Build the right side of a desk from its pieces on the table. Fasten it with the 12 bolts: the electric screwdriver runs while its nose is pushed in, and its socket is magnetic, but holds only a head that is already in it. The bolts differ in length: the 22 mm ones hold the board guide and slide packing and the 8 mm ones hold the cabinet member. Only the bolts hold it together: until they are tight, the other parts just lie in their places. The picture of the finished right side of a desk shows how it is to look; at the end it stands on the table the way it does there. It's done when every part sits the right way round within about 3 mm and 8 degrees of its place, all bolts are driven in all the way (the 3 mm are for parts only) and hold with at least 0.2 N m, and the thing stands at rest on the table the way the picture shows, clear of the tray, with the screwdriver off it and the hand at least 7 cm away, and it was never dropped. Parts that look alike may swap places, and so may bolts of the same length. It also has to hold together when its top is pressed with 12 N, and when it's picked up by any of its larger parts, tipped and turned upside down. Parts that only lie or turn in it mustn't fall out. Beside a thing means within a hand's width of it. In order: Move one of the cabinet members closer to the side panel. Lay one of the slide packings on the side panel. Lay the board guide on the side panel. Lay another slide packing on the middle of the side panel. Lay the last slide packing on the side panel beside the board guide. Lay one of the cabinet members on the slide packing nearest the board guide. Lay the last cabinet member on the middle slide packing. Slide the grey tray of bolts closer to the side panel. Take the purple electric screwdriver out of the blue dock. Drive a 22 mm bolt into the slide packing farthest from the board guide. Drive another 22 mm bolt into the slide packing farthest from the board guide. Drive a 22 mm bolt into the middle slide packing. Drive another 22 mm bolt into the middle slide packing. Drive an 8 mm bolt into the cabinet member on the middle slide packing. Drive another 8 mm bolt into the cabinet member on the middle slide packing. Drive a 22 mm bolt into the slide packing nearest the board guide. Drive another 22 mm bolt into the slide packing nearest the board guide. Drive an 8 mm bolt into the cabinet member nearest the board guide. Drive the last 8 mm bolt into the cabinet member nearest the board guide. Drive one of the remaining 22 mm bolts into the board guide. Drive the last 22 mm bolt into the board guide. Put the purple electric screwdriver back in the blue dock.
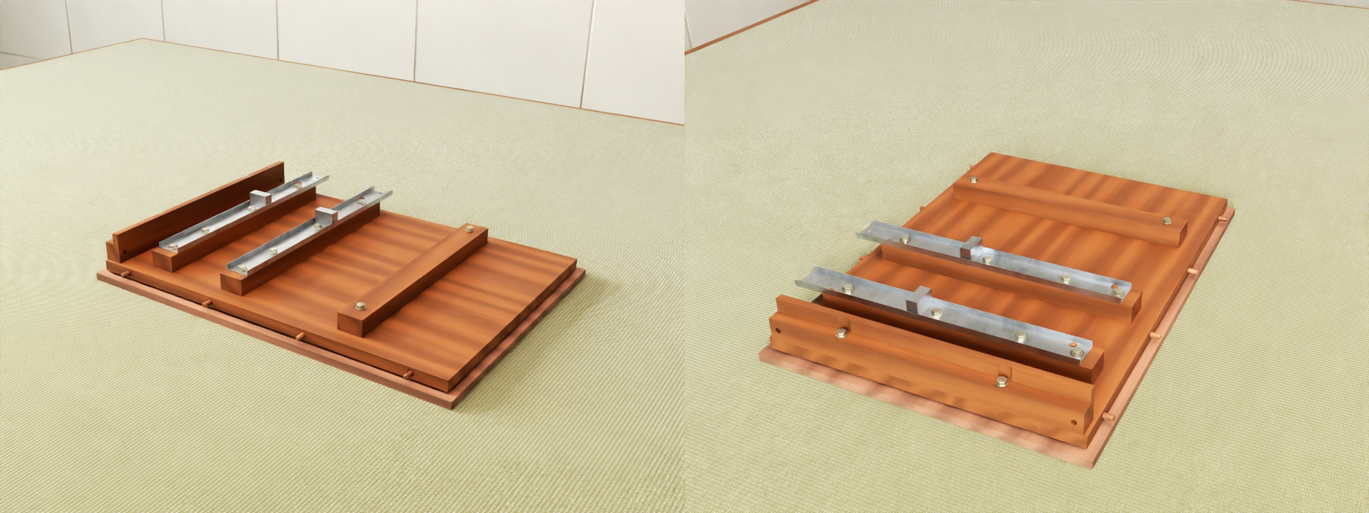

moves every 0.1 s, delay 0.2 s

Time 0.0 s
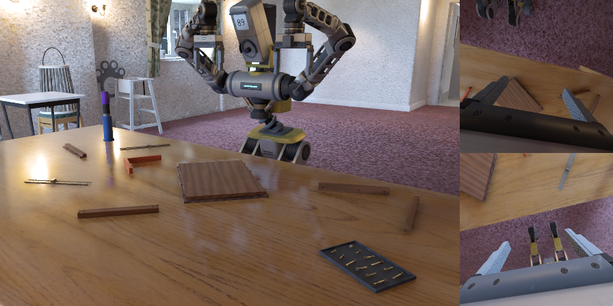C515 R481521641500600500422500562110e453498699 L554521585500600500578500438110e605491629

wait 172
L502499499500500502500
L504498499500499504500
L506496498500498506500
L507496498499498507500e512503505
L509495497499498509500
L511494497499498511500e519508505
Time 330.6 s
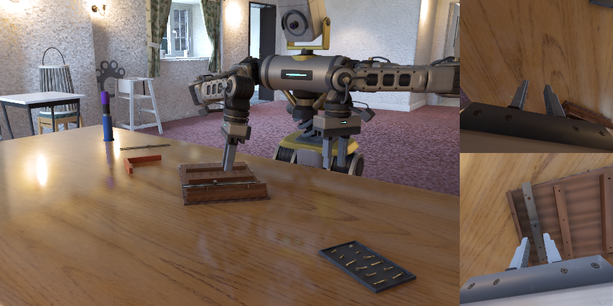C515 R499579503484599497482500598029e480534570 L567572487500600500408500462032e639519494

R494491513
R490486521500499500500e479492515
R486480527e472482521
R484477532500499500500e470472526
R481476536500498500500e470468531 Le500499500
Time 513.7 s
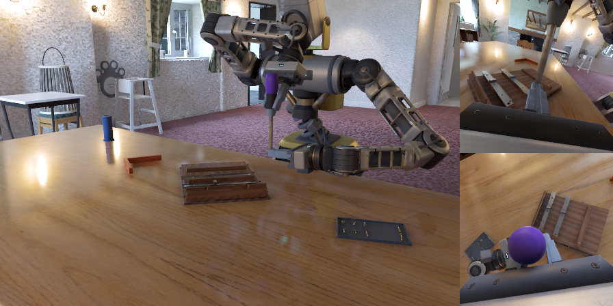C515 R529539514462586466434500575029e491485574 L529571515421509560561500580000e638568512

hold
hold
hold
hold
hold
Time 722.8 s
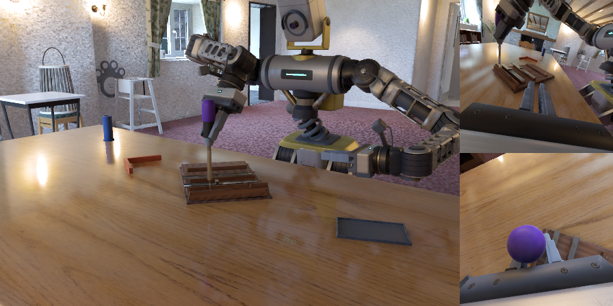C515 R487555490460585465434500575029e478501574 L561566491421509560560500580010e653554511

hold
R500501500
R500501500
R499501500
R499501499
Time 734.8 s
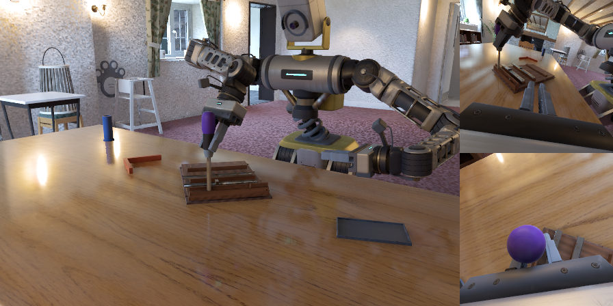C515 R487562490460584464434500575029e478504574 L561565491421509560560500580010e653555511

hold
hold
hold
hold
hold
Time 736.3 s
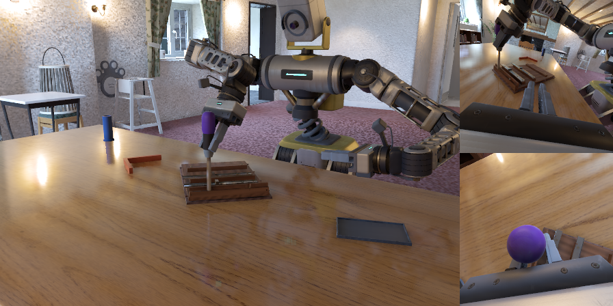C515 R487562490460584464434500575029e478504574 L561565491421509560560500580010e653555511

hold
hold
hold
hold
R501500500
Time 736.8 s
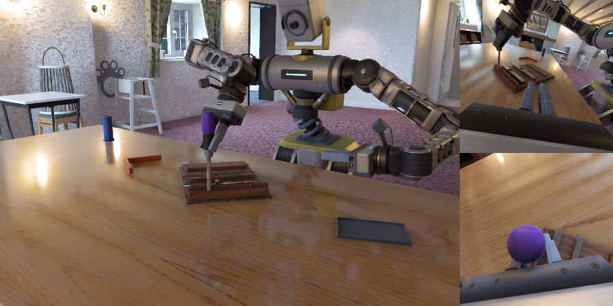C515 R487562490460584464434500575029e478504574 L561565491421509560560500580010e653555511

R500484499
R500472499
R498474502e501486504
R495486507500501500500
R489490516500504499500
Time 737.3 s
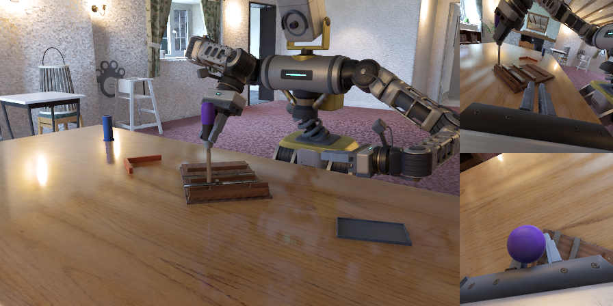C515 R487553490460585465434500575029e478501575 L561565491421508560560500580010e653555511

R484488524500505499500
R477489531501507498500
R473491536501508498500e477491529
R472492540501509498500
R472491542501509498500
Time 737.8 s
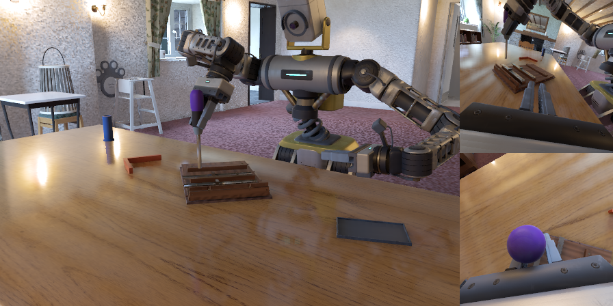C515 R476548504459586470442501581029e468496586 L561565491421508560560500580010e653555511

R471491543501509498500e480495538
R471492544501509498500
R471492542501509498500
R471492540501509499500e487499536
R471493540501509499500
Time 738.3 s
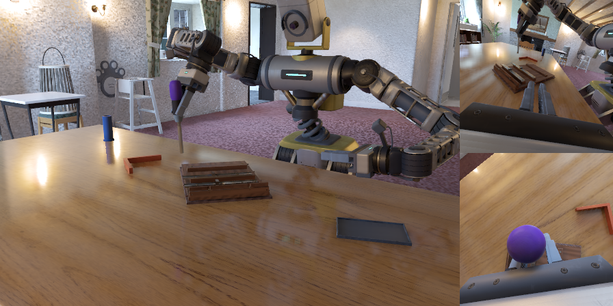C515 R460544527458588477457502590029e457495607 L561566491421508560560500580010e653555511

R471494542501509499500
R471495541501510499500
R471495540501510499500e495503535
R471494539501509499500
R471493540501509499500
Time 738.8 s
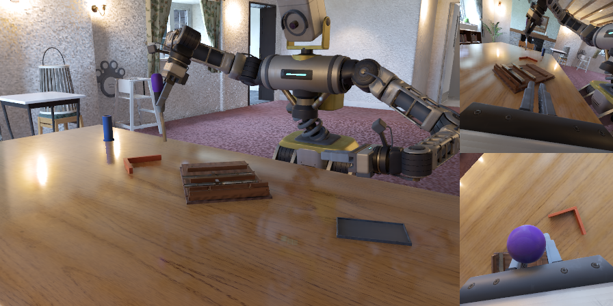C515 R444541549457589486473502596029e452497627 L561565491421508560560500580010e653555511

R472493540501509500500
R473494541501509500500
R474494541501509500500
R473495541501510500500e504508528
R473494541501510500500
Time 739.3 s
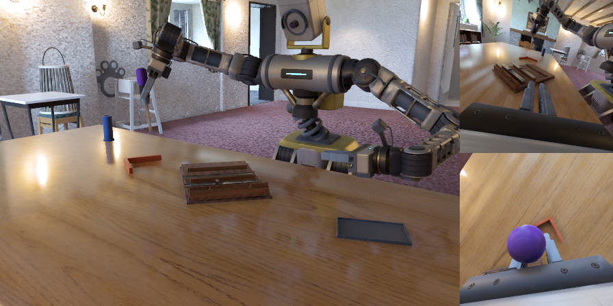C515 R429538572457590495490501599029e452502645 L561566491421508560560500580010e653554511

R474494542501509500500
R474495542501509501500
R474497543501509501500
R474496543501510501500
R473495543501510501500
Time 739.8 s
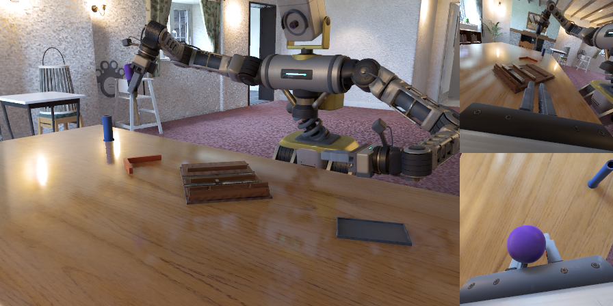C515 R414536595456590504507499600029e455509659 L561566491421508560560500580010e653555511

R474495542501509501500
R475496542501509501500
R475497543501510502500
R474498543501510502500
R474497544501509502500
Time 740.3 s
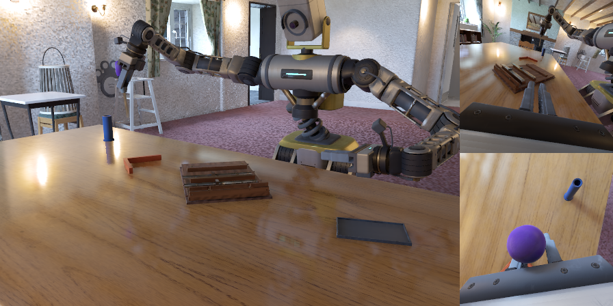C515 R399534618456589513526498597029e458515667 L561566491421509560560500580010e653555511

R474496544501509502500
R473497543501509502500
R472498541501509503500
R473496540501509503500
R475495540501510503500
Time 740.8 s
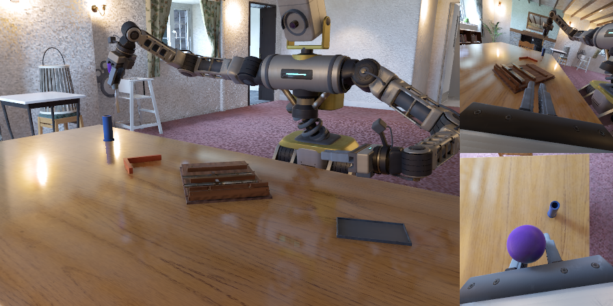C515 R384533642457588522542498591029e459517670 L561566491421509560560500580010e653555511

R475496541501510503500
R475498540501509503500
R478501535501507503500
R483503528501505503500e498493496
R488504518501504502500
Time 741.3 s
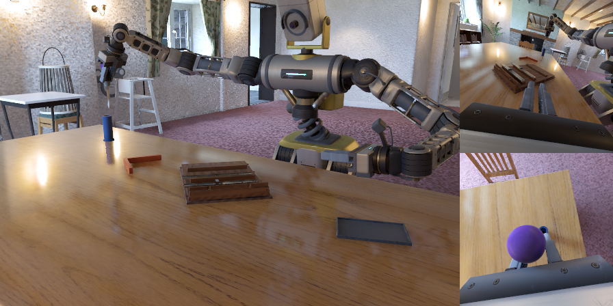C515 R371533665458586530557499582029e458514667 L561566491421509560560500580010e653555511

R492505509
R496506503501501501500
R499504500
hold
hold
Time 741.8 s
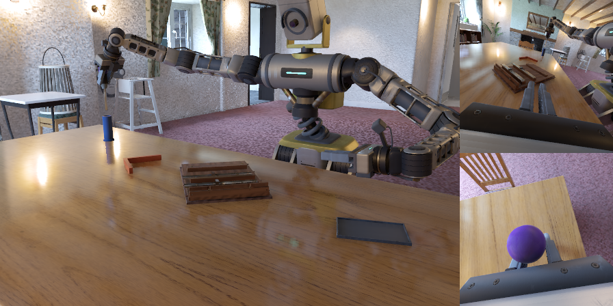C515 R367536670458584533561499579029e457513666 L561566491421509560560500580010e652554511

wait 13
R501500500
R501502500
R501505500
R500507500
R500511500
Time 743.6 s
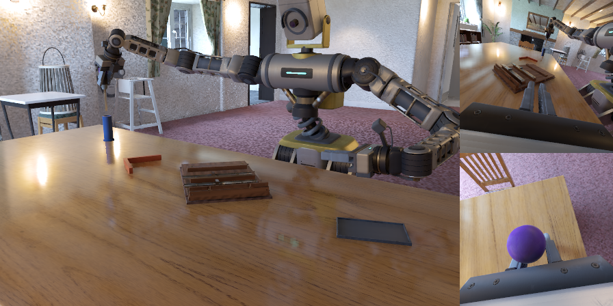C515 R368537670458585533561500579029e458514667 L561566491421509560560500580010e652554511

R501514500
R501518500
R501520499
R500522499
R500524499
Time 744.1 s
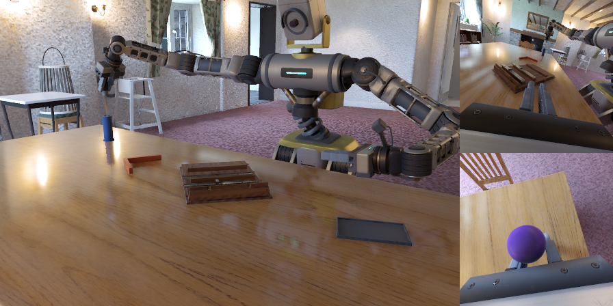C515 R368546670458584533561499579029e459517670 L561566491421509560560500580010e652554511

R500525500
R500523500
R501521500
R500518500
R500514501
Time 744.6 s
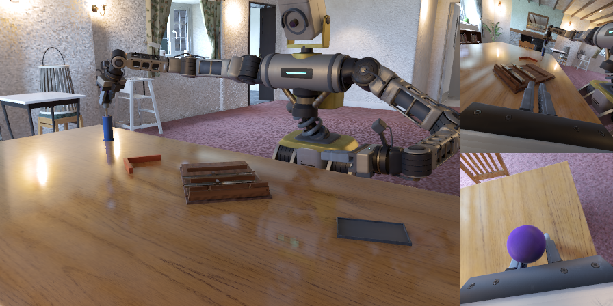C515 R367559670458584533561499580029e460519672 L561566491421509560560500580010e652554511

R500510501
R501507500
R501505500
R501504500
R500503501
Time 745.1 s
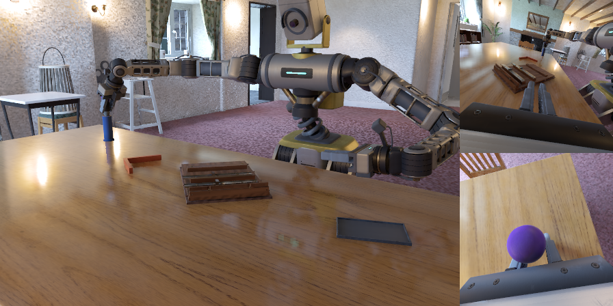C515 R368566670458585533561500580029e460520672 L561566491421509560560500580010e652554511

hold
R501500500
hold
hold
R501499500500500500500
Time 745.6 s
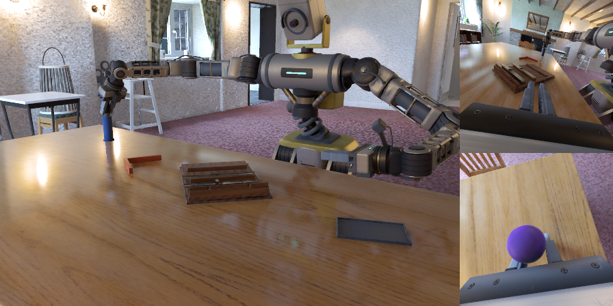C515 R368567670457584533561500580029e461520672 L561566491421509560560500580010e652554511

hold
hold
hold
R501500500500500500516
hold
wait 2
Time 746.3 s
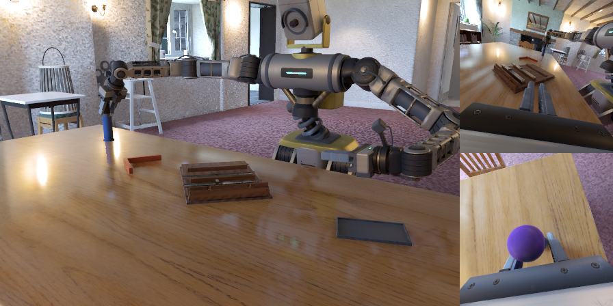C515 R368567670457584532561500580045e461520673 L561566491421509560560500580010e652554511

R500500500500500500517
hold
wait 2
R501499499
R503497498
R506494496
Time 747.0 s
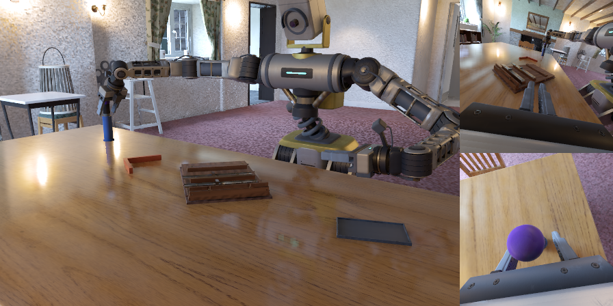C515 R368567670457584532561500580062e461520673 L561566491421509560560500580010e652554511

R509491493
R511488490
R513486488
R515484487
R517484487
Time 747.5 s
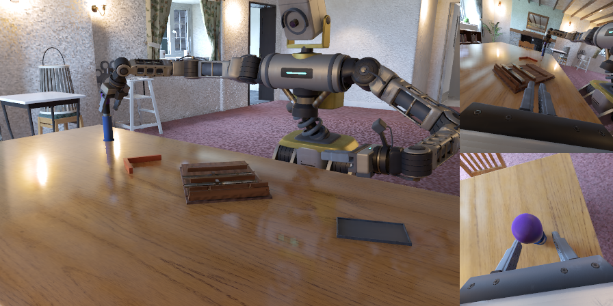C515 R372563667457584532560500580062e463521676 L561566491421509560560500580010e652554511

R516485489
R514486490
R511489492
R507492494
R504496497
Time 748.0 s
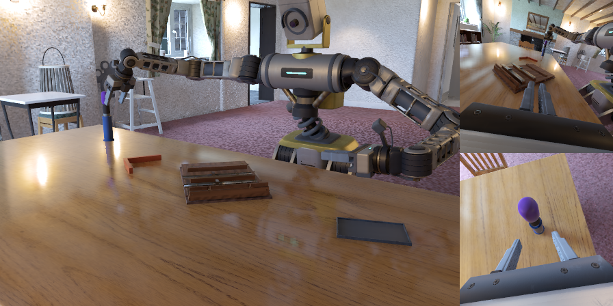C515 R381554660457584532560500580062e465522679 L561566491421509560560500580010e652554511

hold
R500500500
hold
hold
hold
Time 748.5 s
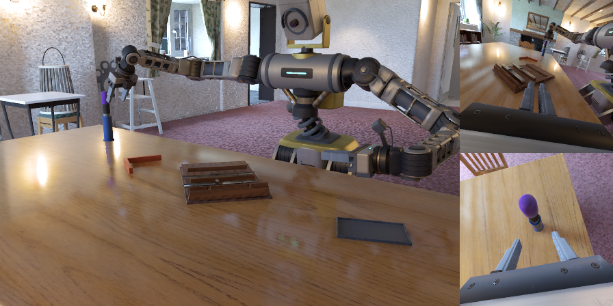C515 R382553659457584532561500580062e466522679 L561566491421509560560500580010e652554511

hold
hold
hold
hold
hold
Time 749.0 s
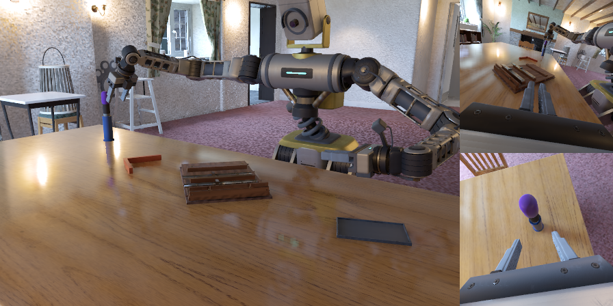C515 R382553659457584532561500580062e466522679 L561566491421509560560500580010e652554511

done
